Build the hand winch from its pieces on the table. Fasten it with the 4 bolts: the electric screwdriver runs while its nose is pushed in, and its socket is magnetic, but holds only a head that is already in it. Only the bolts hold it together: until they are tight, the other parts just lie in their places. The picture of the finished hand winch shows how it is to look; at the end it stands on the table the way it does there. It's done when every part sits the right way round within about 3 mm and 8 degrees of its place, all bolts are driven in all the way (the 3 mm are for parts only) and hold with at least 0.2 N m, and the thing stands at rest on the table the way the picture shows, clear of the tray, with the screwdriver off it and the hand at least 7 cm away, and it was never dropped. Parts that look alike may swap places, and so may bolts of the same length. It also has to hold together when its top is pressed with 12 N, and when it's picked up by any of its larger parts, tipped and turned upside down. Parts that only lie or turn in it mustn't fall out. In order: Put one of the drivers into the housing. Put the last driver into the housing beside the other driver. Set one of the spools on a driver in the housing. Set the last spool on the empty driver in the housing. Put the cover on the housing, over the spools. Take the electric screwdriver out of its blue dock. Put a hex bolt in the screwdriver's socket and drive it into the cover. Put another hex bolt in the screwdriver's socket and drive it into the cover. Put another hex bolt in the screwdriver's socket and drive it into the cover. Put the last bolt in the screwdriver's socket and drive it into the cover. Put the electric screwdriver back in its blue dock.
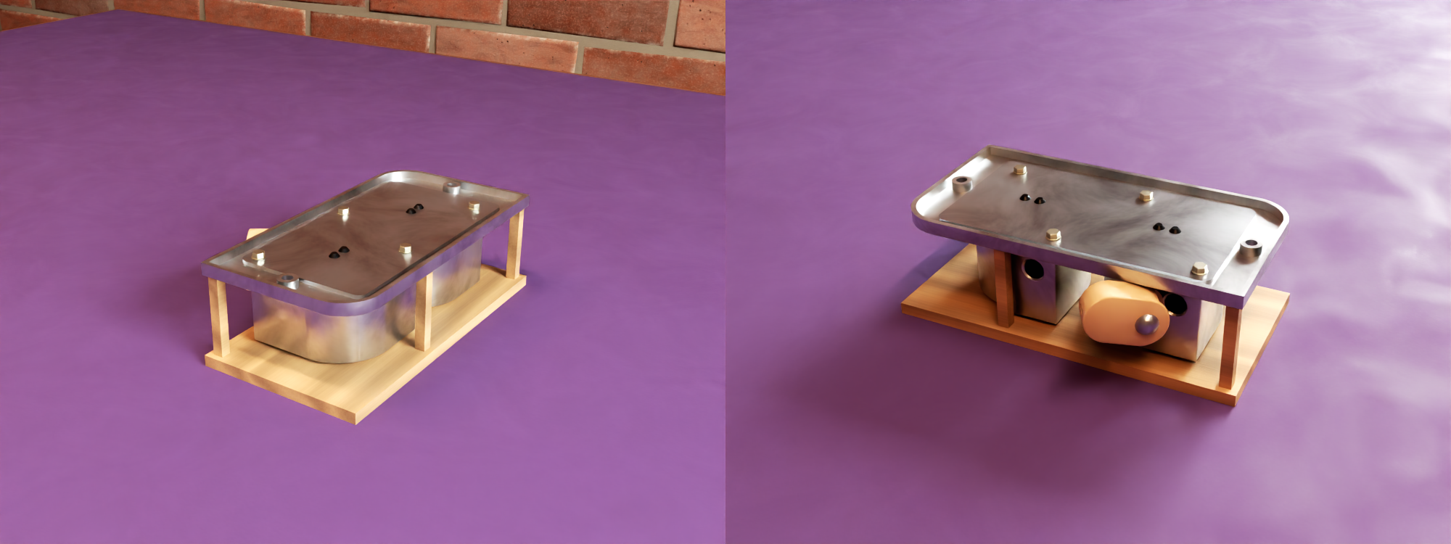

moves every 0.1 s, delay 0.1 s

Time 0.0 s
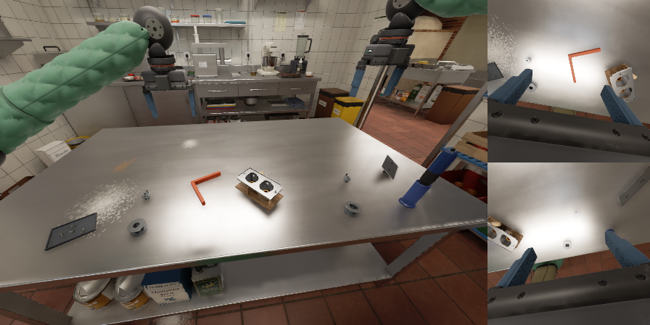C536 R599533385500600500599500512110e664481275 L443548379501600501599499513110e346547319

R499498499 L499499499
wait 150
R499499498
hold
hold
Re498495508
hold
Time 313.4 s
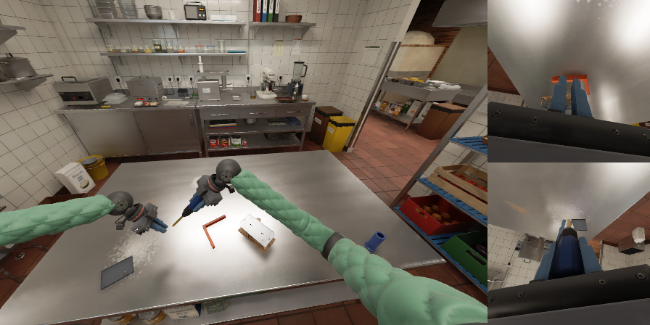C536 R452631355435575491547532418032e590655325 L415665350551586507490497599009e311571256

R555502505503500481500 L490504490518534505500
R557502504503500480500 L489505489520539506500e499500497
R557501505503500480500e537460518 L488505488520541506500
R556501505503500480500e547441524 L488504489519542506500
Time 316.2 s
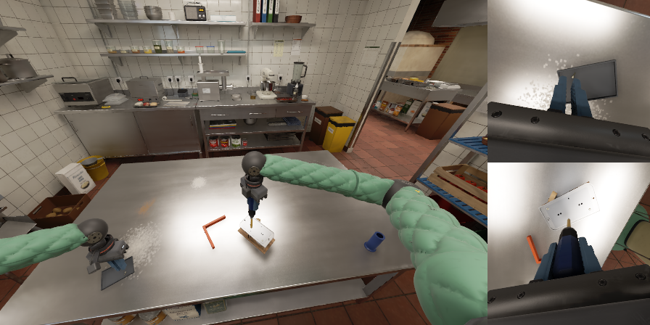C536 R509638361500600500559500419032e632604342 L377684319510599488401509491009e306570235

L498509497501513500500e501501511
L499507498500507500500
L500504499
L501502499500501500500
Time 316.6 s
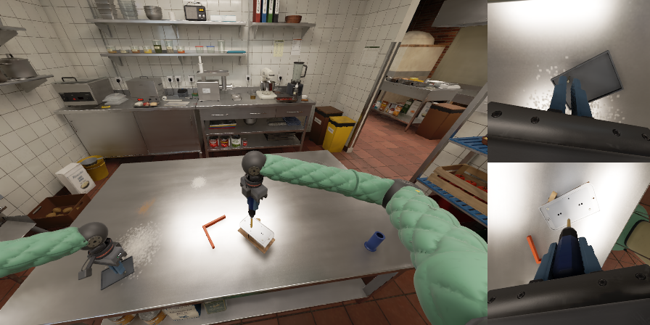C536 R509638362500600500559500419032e632604342 L375688318508599488401510514009e306569236

hold
L501499498
hold
L501499499
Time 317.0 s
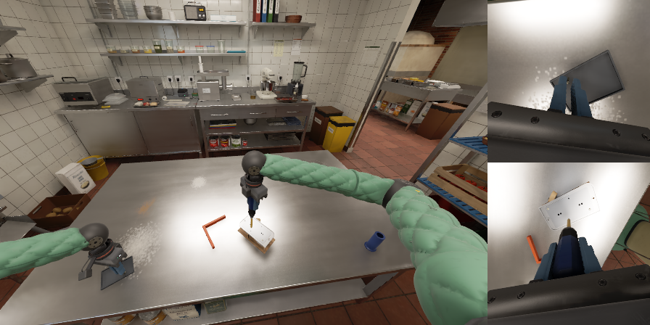C536 R509638361500600500559500419032e632604342 L375689318508599488402510515009e306570236

hold
hold
hold
hold
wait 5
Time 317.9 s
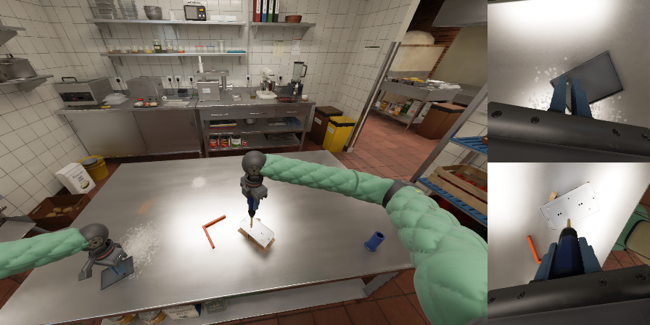C536 R509638361500600500559500419032e632604342 L375689318508599488402510515009e306570236

hold
L501498499501500501506
L501498500501497501500
L501499500501493502504
L501499501501483504500
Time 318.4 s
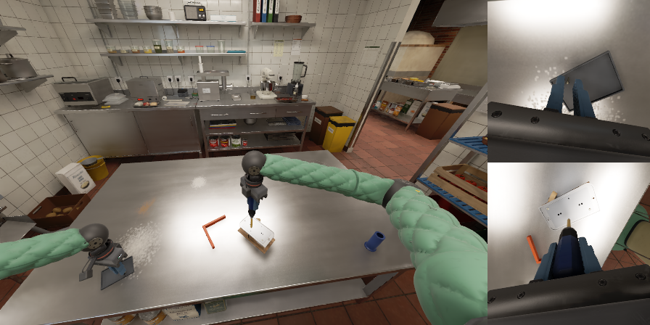C536 R509638361500600500559500419032e632604342 L375689318507599489401509512019e306570236

L501500502503471506500
L501501502504465507500
L501502502504464506500
L502503501504472504500
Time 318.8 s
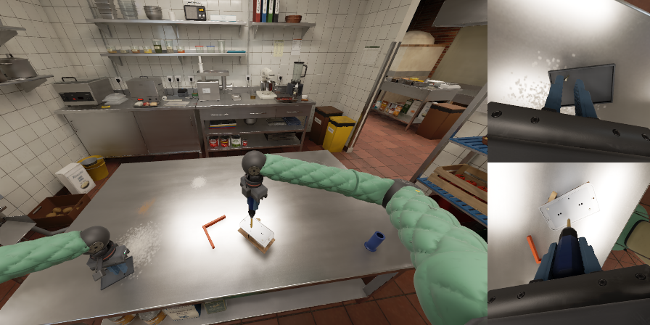C536 R509638361500600500559500419032e632604342 L375690319502600495405501470019e306571235

L502506501503481503500
L501506500502488502500
L501505500501493501500e501502511
Re497499503 L501504500
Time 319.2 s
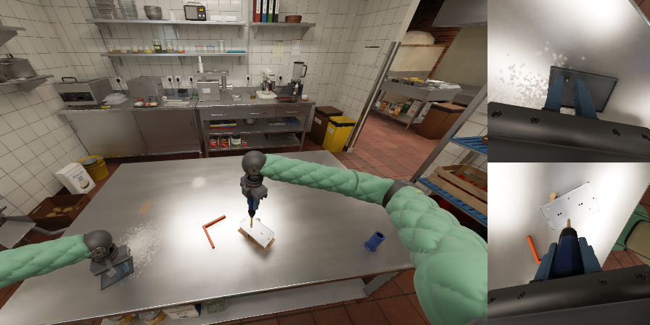C536 R509637362500600500559500419032e632603342 L376693320500600499416499445019e306572236

L501501500500499501500e501502508
L501500498
L501501498
hold
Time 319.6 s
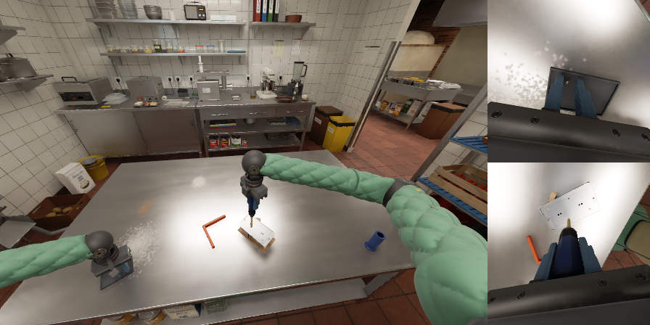C536 R509637361500600500559500419032e632603342 L376693320499600499417499444019e306571238

hold
hold
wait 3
L501499499
L501501499
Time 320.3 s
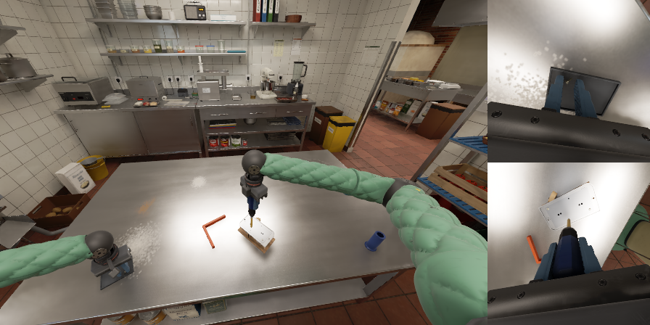C536 R509637361500600500559500419032e632603342 L376694320499600499417499444019e306572238

L501502499
L501502499
L501502500
L500502500
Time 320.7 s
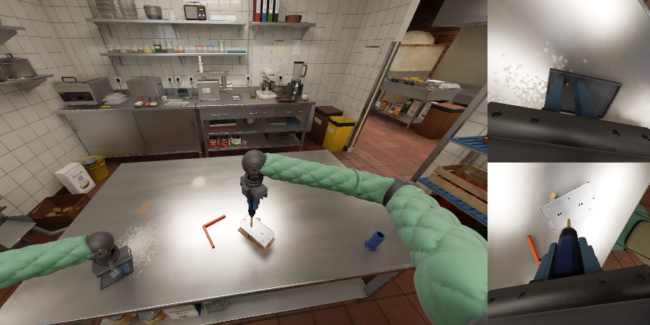C536 R509637361500600500559500419032e632603342 L376695320499600499417499444019e307572238

L501498499
hold
hold
hold
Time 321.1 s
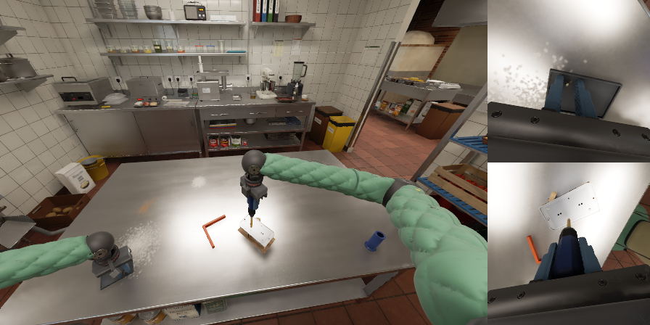C536 R509637362500600500559500419032e632603342 L376695320499600499417499444019e306572238

hold
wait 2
L500498500500500500497
L500499500500500500496
L501499499500500500508
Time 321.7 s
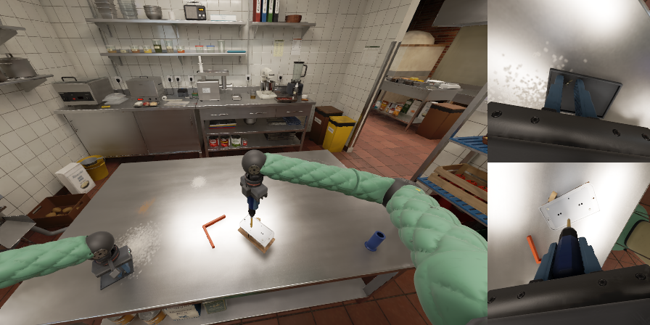C536 R509637361500600500559500419032e632603342 L376695320499600499417499444019e307572238

L501498499500500500497
hold
hold
L501499499501500500497
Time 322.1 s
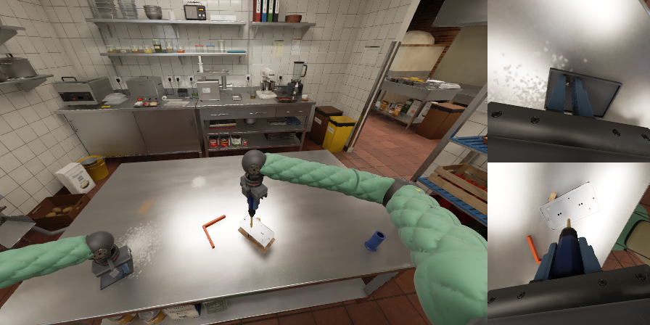C536 R509637361500600500559500419032e632603342 L376695320499600499417499444012e307572238

hold
L501498499500500500497
hold
hold
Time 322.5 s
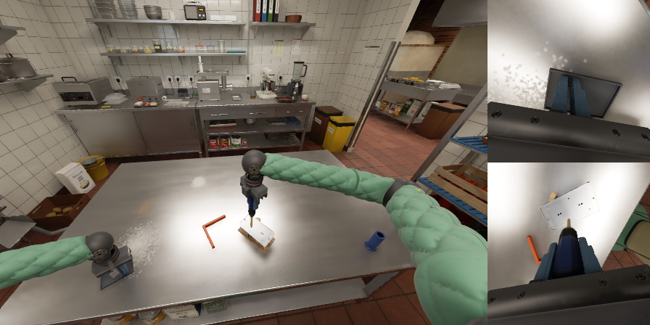C536 R509637361500600500559500419032e632603342 L376695320499600499417499444006e307572238

hold
hold
L501499499500500500508
hold
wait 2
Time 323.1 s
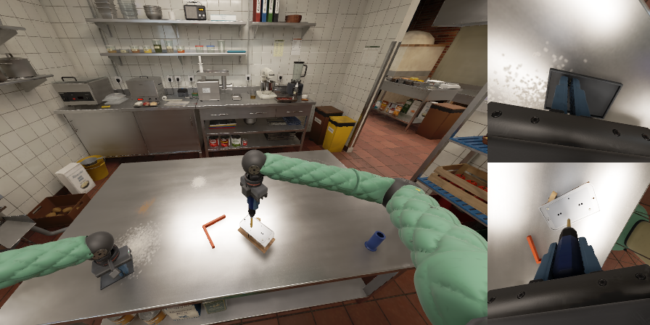C536 R509637361500600500559500419032e632603342 L376695320499600499417499444006e307572238

hold
hold
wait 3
L501498499500500501490
hold
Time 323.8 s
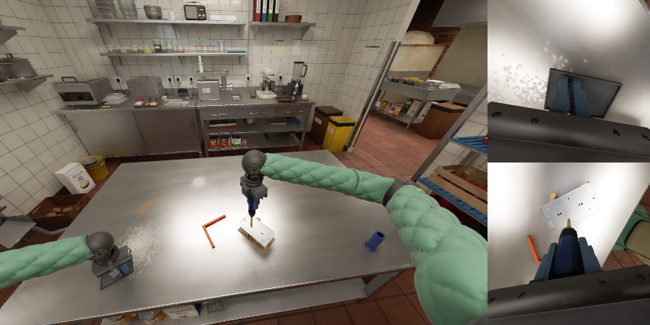C536 R509637361500600500559500419032e632603342 L376695320500600499417499444006e307572238

L501498500
L499497502
L498497504
L496498506
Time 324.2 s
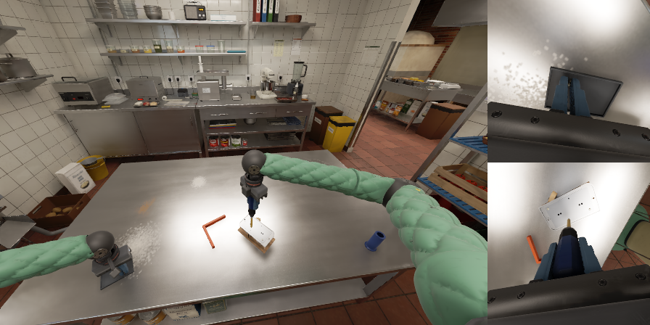C536 R509637361500600500559500419032e632603342 L375695321499600499417498444006e307572238

L495498507
L497498505
L499498502500500500514
L500498500500500500513
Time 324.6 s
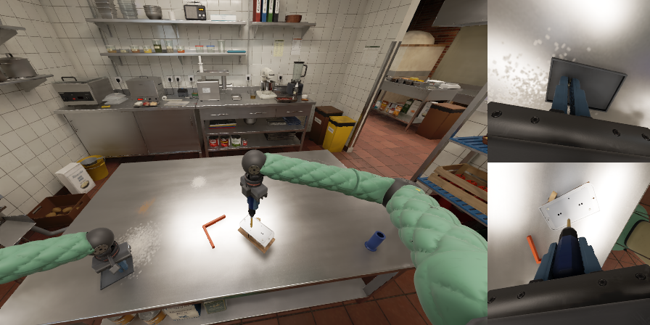C536 R509637361500600500559500419032e632603342 L373694323499600499417498444006e307572239

hold
L501499499
hold
hold
L501498499
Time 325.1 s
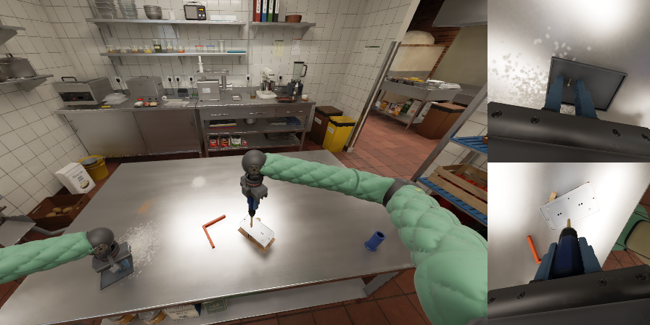C536 R509637361500600500559500419032e632603342 L373695323499600499417499444019e307572239

L501495499
L501490499
L501482499
L501475499
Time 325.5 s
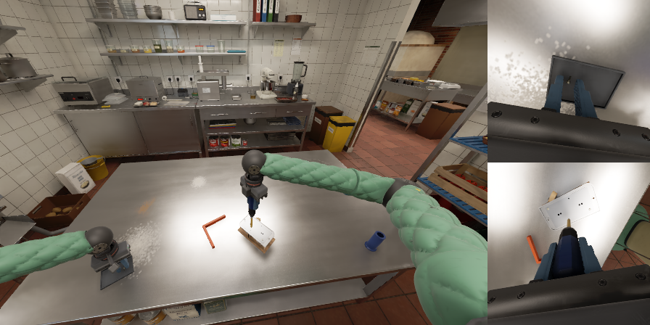C536 R509637361500600500559500419032e632603342 L373692323499600499417498444019e307572239

L501477499
L500483500
L501490500
hold
